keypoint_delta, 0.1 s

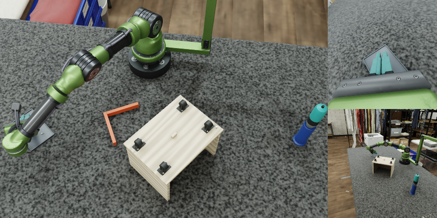R -498 1068 625, -22 62 75, 96 0 28, 6. Camera 1108, -1 85 53, 100 1 0

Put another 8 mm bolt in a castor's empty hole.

R536475474490500495477500495
